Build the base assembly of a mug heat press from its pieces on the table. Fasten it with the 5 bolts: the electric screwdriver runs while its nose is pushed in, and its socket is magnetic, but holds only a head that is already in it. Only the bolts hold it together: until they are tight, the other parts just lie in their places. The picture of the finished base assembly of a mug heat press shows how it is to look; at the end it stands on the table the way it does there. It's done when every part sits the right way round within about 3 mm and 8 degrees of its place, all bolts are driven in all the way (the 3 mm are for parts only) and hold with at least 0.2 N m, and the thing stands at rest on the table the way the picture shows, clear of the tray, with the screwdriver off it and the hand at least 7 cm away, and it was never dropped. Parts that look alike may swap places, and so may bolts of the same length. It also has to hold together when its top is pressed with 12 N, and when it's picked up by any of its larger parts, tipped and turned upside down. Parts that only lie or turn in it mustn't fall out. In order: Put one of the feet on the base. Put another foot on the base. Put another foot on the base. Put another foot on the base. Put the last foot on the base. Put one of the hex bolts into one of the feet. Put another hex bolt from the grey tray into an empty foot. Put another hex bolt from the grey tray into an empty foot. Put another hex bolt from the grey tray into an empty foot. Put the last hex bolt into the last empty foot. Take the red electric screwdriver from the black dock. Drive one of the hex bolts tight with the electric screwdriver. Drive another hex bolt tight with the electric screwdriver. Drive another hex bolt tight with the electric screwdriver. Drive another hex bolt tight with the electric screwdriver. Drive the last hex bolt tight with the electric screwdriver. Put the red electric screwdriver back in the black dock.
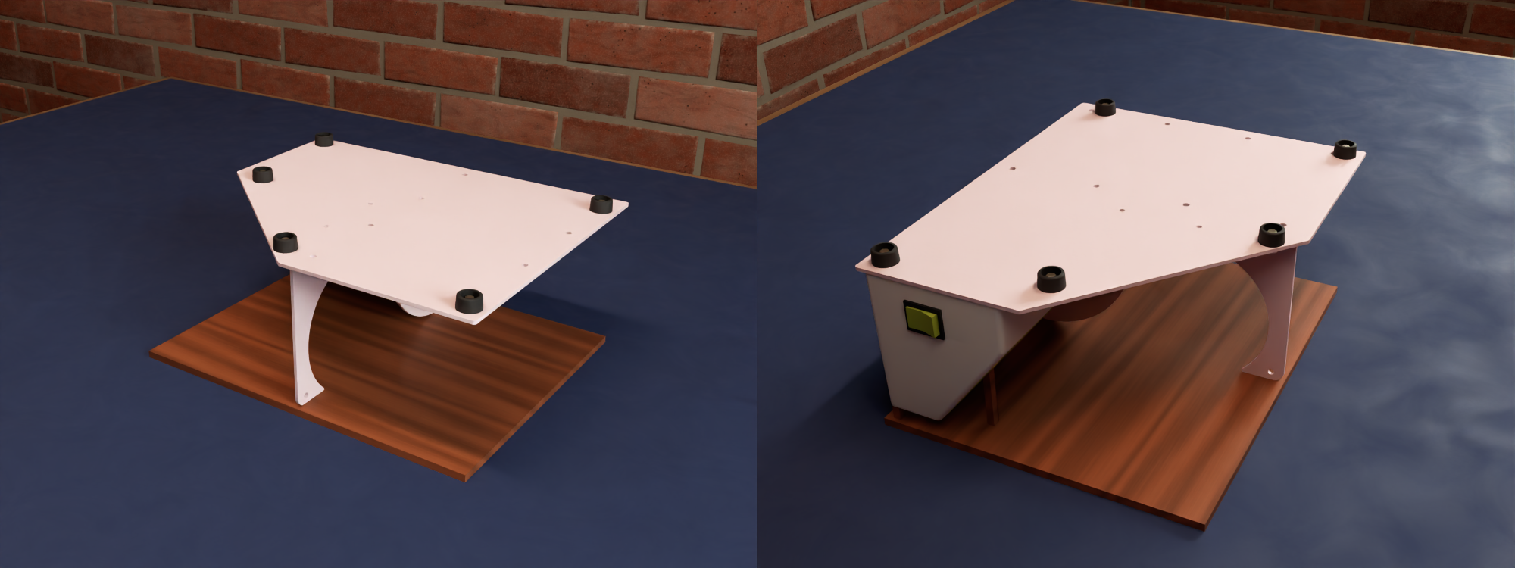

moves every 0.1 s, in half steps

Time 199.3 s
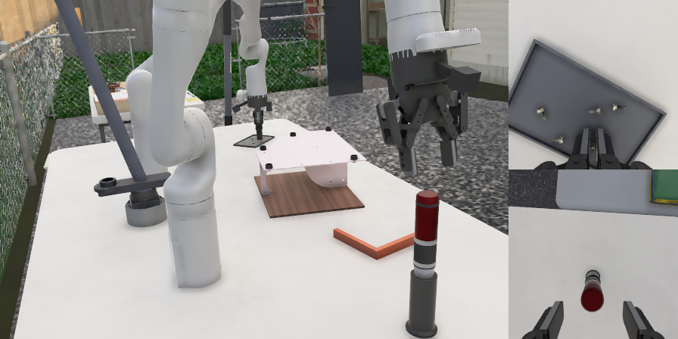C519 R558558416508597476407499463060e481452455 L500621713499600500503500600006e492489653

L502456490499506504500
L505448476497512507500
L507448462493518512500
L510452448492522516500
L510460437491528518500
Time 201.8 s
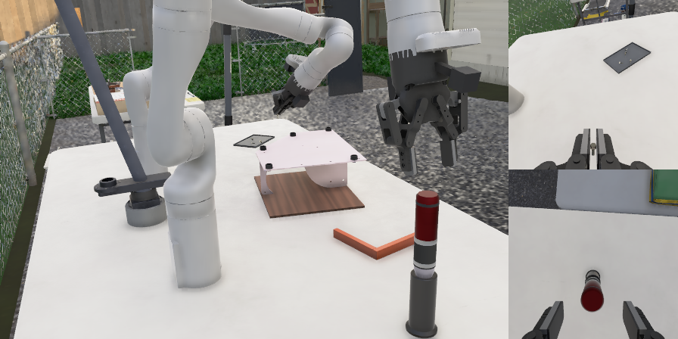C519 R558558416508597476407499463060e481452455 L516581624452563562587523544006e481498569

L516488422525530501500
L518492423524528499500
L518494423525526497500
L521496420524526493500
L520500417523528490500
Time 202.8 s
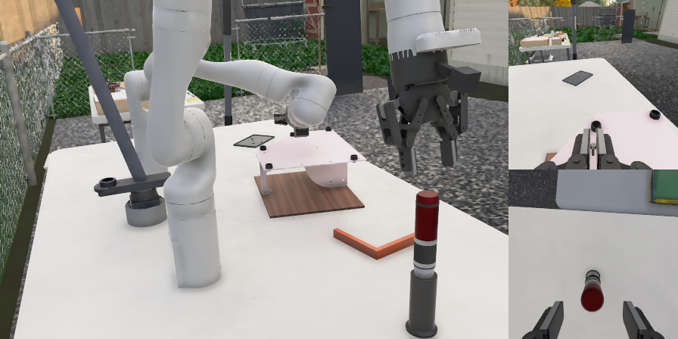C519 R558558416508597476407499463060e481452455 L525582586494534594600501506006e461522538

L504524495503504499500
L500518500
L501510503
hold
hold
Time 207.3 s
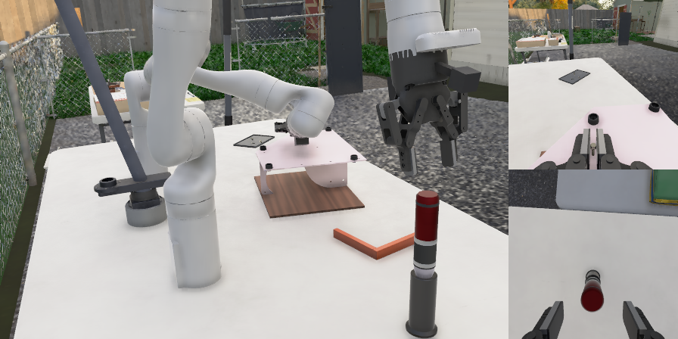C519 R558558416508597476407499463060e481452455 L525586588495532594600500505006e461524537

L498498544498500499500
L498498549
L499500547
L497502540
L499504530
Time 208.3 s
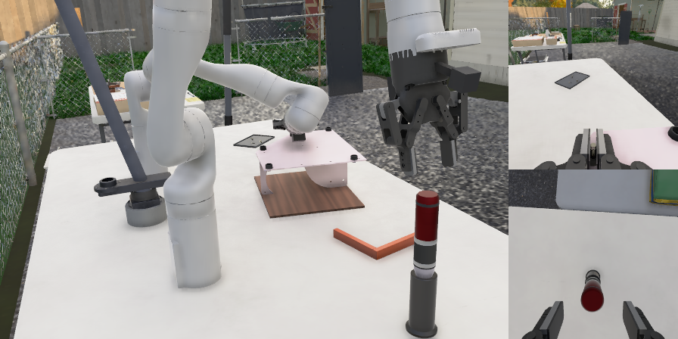C519 R558558416508597476407499463060e481452455 L525588602496533594600500505006e460519538

hold
hold
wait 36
L500500500498500499500
L500500500497500501500
hold
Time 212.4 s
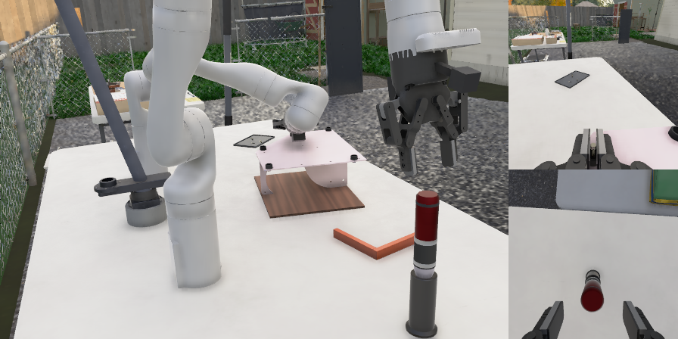C519 R558558416508597476407499463060e481452455 L525588602495534594600501505006e460518539

hold
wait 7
L500502500
L500506500
L500508500
hold
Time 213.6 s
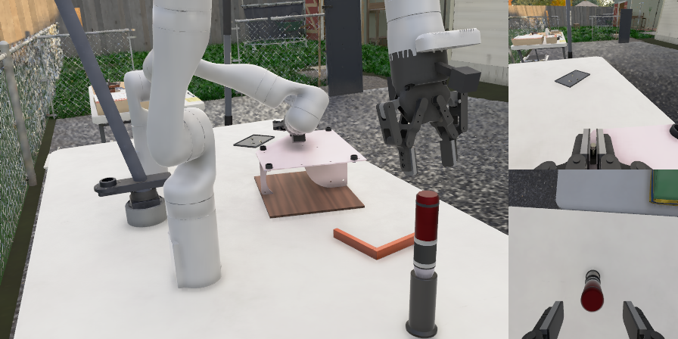C519 R558558416508597476407499463060e481452455 L525589602495534594600501505006e461519539

hold
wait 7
L500500500500500500514
L500500500500500500508
hold
hold
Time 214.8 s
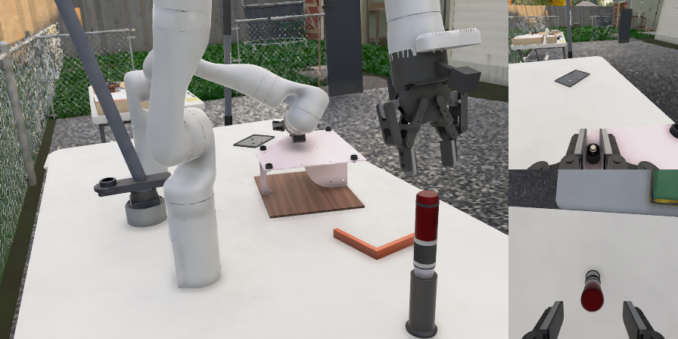C519 R558558416508597476407499463060e481452455 L525589602495534594600501505014e461519539

hold
L500498496
L500494489
L500486478
L500480472
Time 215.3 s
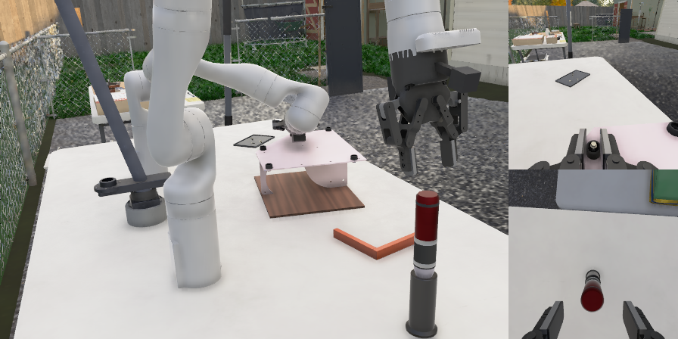C519 R558558416508597476407499463060e481452455 L525588600495534594600501505014e460519539

L502478468
L502480468
L501484475
L502490484
L501496492
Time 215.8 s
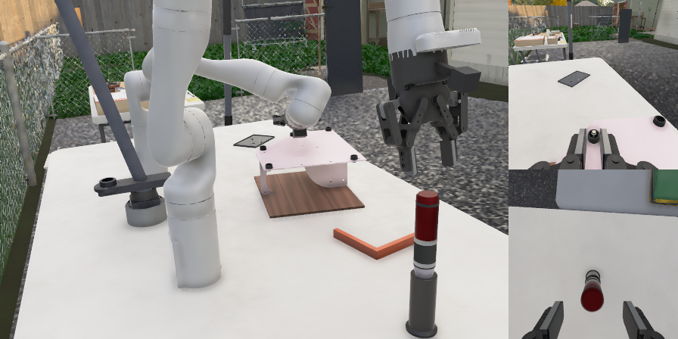C519 R558558416508597476407499463060e481452455 L525583593496535594600501504014e460519538

hold
L500500500
hold
hold
hold
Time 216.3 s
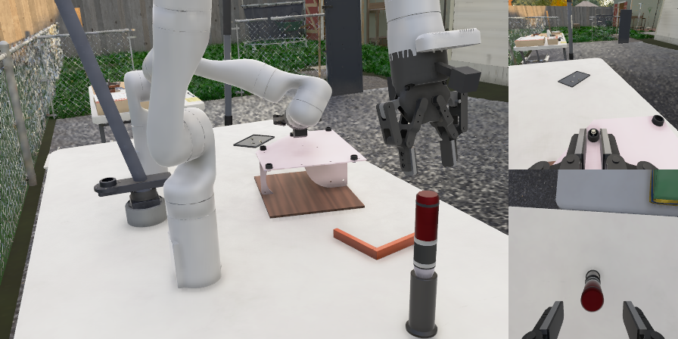C519 R558558416508597476407499463060e481452455 L525583592495534594600501505014e460519538

hold
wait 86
L499500504498498499496
L496500511496496499500
L493500523493490497500
L489502539489484496500
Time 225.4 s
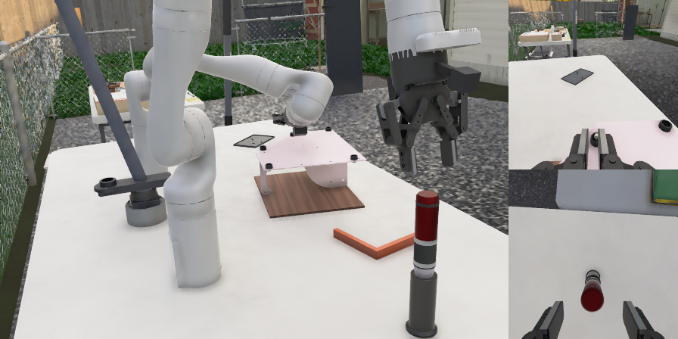C519 R558558416508597476407499463060e481452455 L524583596491538592600499510010e461517540

L486502552485478494500
L481504559481474493500
L477504564480472492500
L475504568478470489500
L477506568478470489500
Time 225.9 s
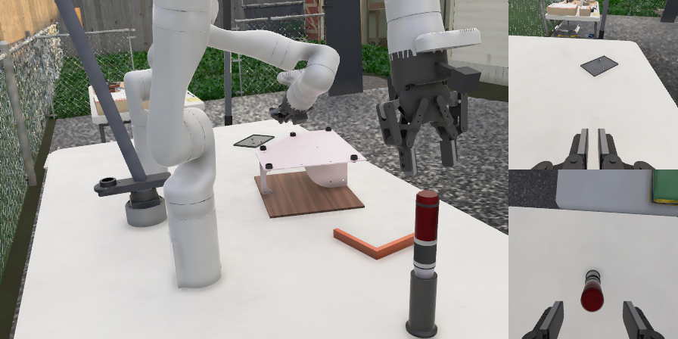C519 R558558416508597476407499463060e481452455 L518584613473554579594496535010e467505550

L480506567481470488500
L481510565481470488500
L481510564481470488500
L481510564482470486500
L479510563482472484500
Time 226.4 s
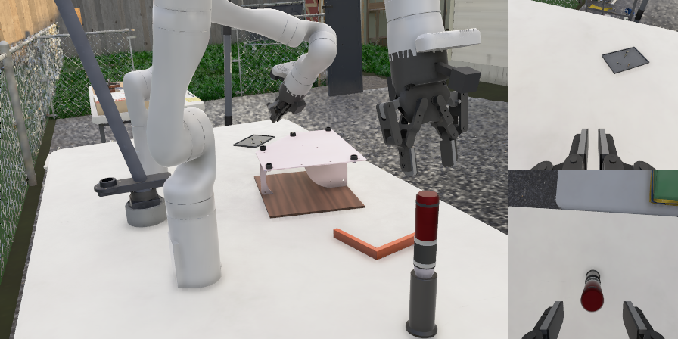C519 R558558416508597476407499463060e481452455 L513587630461570559580494560010e474494565

L480508567484472485500
L480510567484470485500
L482512568485470483500
L482514566486470481500
L482514562488470482500
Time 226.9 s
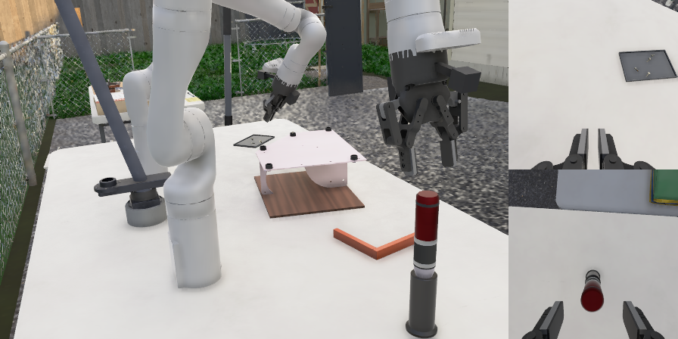C519 R558558416508597476407499463060e481452455 L508590649459583537559493581010e479485581

L482514562488470482500
L483514564488472480500
L481516565490470481500
L479516563490470481500
L479516565491470479500
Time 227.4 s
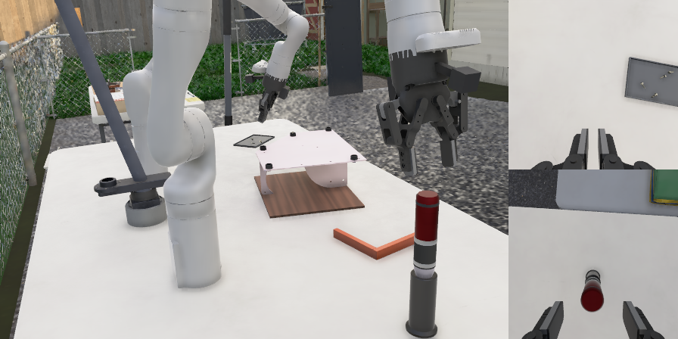C519 R558558416508597476407499463060e481452455 L503595666466592518533494594010e483480599

L482516566491470479500
L483518564493470480500
L483520564495470479500
L484518567495472479500
L484518567495472479500
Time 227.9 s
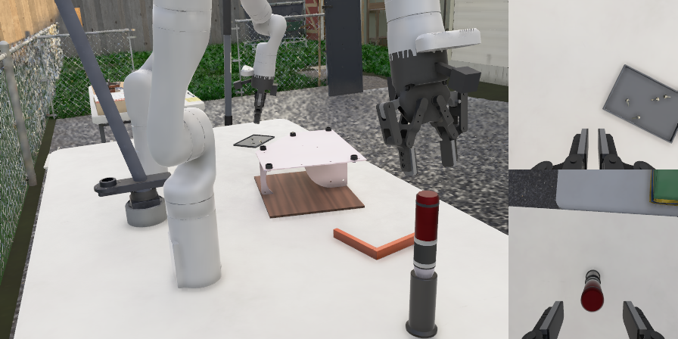C519 R558558416508597476407499463060e481452455 L499600684481598505505496600010e484476618

L483520564496470477500
L482526562497470480500
L483530558498474482500
L488536547498480484500
L489538532498484488500
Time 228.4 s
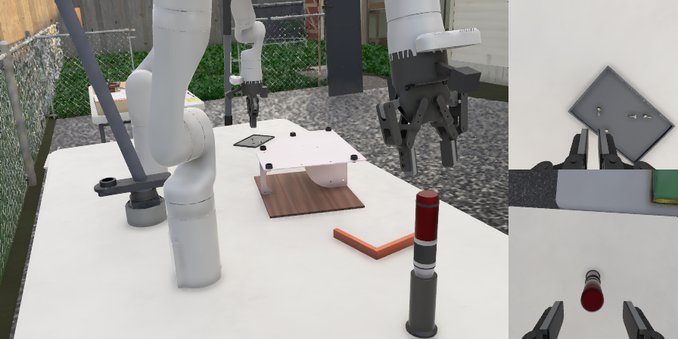C519 R558558416508597476407499463060e481452455 L495608699496600499480500598010e484477637

L494534519498490493500
L499526508
L499518502
hold
hold
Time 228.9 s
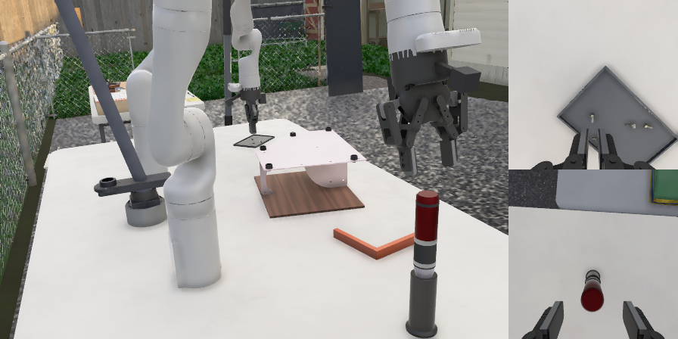C519 R558558416508597476407499463060e481452455 L494613701498600499478501597010e486479642

L503498499501500498500
hold
L501500498
hold
L500500500
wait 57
L498504499
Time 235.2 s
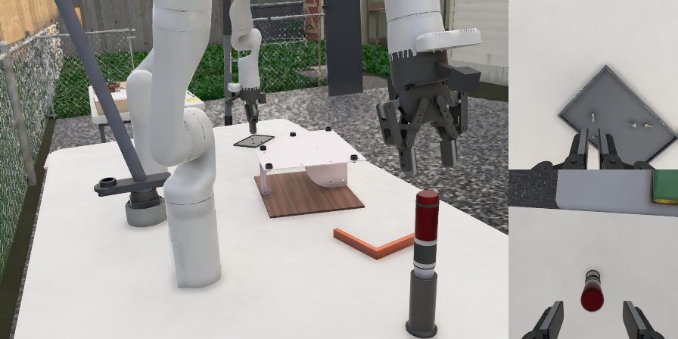C519 R558558416508597476407499463060e481452455 L494613701499600499478501597010e485479642

L494510498
L486518497
L484524498500498500500e509510506
L483528495
L486528497
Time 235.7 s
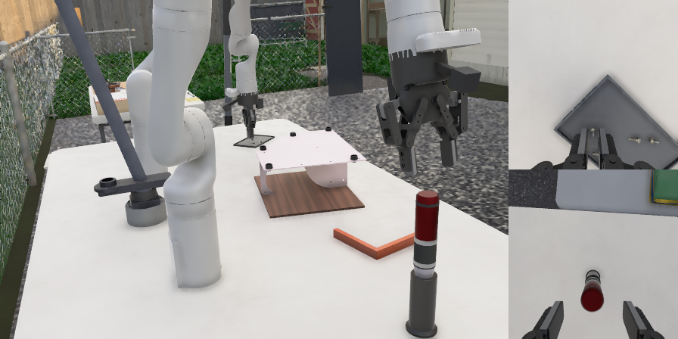C519 R558558416508597476407499463060e481452455 L491618700499600499477501597010e487481644

L492524499
L496520499
L500514500
L498512499
L500506500
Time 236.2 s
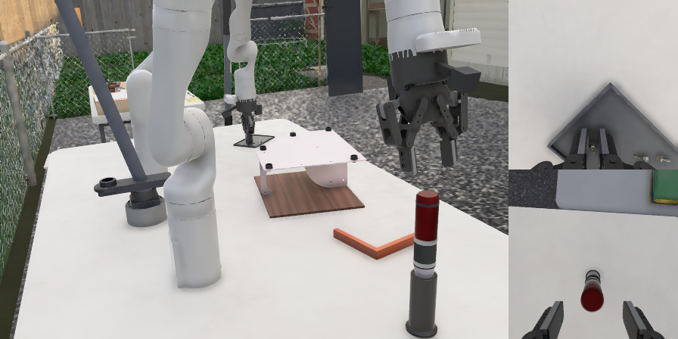C519 R558558416508597476407499463060e481452455 L490622700499600499477501597010e488483647

L500504500
L500504500
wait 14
L500504500500500500495
L500504500500500500495
L500504500500500500495
hold
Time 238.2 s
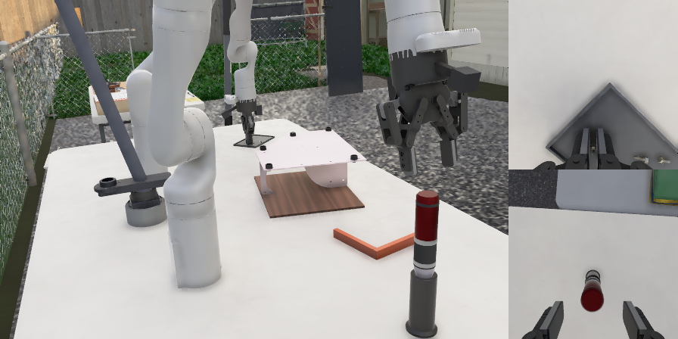C519 R558558416508597476407499463060e481452455 L490623700499600499477500597006e488483647

hold
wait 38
L499498497
L499488497
L503472499502502501500
L507458498503504499500
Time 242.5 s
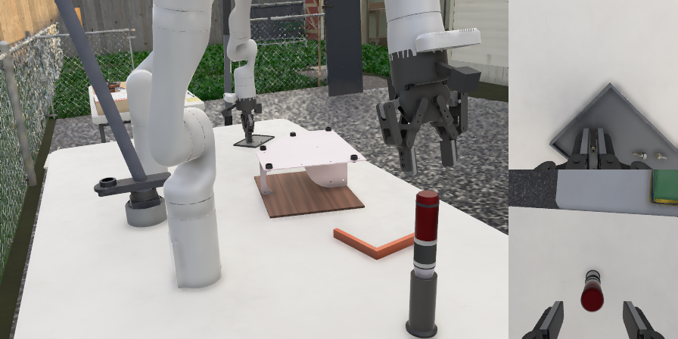C519 R558558416508597476407499463060e481452455 L490620700499600500477500597006e487482645

L514454491503510497500
L519454486503518497500
L528460479506526496500
L536466475509532495500
L538472470509534495500
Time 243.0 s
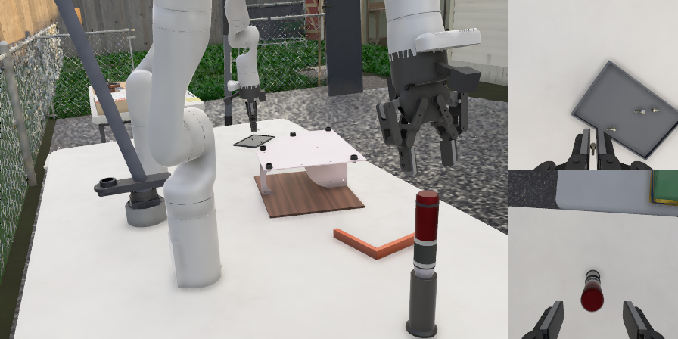C519 R558558416508597476407499463060e481452455 L495610696503600504493497600006e480473636

L538474470509536493500
L537474472509536493500
L539474472509536493500
L538474470509536493500
L538474470509534493500
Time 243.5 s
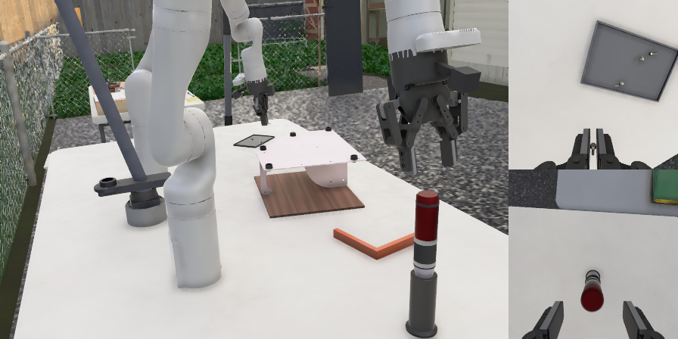C519 R558558416508597476407499463060e481452455 L507602687512599510528487595006e470466629

L538472470509534493500
L537474467509536493500
L535476466510536491500
L534480462510536491500
L533482459512534492500
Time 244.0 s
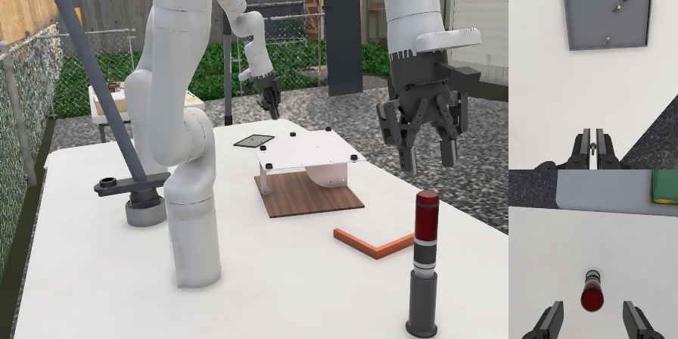C519 R558558416508597476407499463060e481452455 L517595678523596513556476579006e461461626

L535484456512534492500
L534484453512534492500
L530484456513534494500
L532482457514534493500
L532482457512534492500
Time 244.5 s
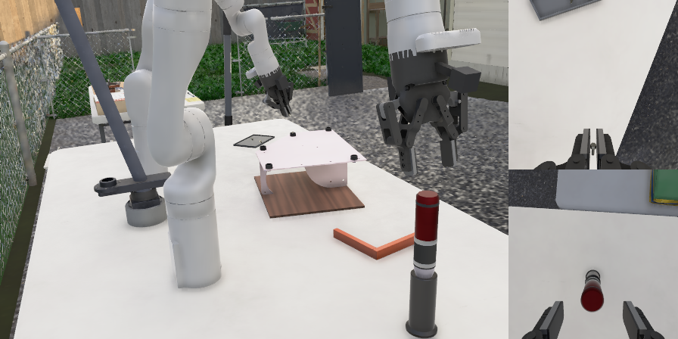C519 R558558416508597476407499463060e481452455 L526590665534593515576463554006e454458623

L533482455512534492500
L534482458512534492500
L533486455514536493500
L531484459514534493500
L527486453514534491500
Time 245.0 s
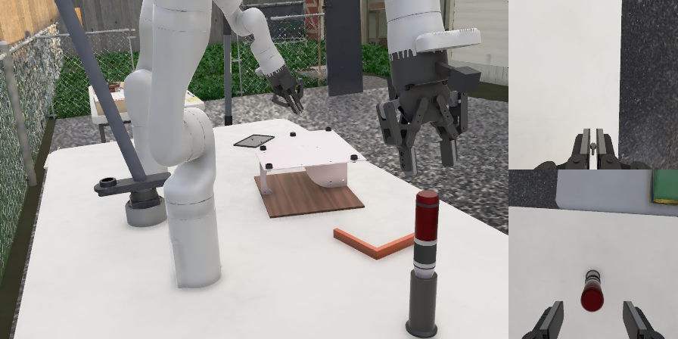C519 R558558416508597476407499463060e481452455 L534586653545588513586453522006e449456623

L525486452514534491500
L523488447514532491500
L523488447515532489500
L520488445515532489500
L519486447515532489500
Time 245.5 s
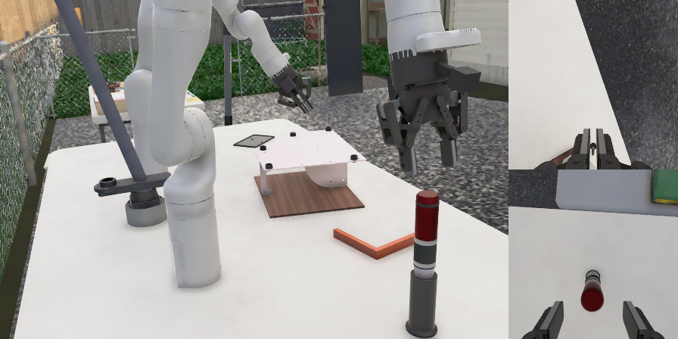C519 R558558416508597476407499463060e481452455 L540583639556582510583445489006e447455625

L520486443514534491500
L522486444514534491500
L520488445515532489500
L518490445515532489500
L516490444515532489500
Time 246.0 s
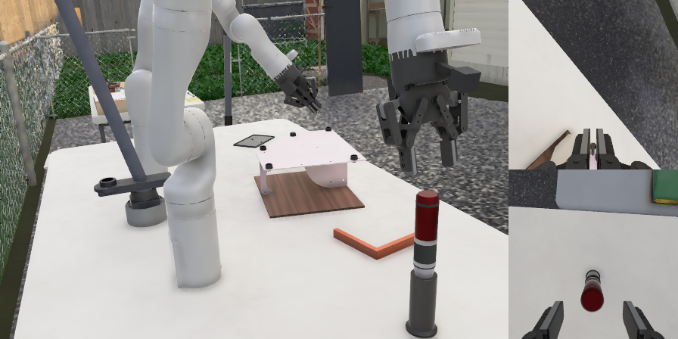C519 R558558416508597476407499463060e481452455 L545580624565576503569442457006e447455628

L513488441516532487500
L509490439516530487500
L508490436517530485500
L505492438517530485500
L505492439517530485500
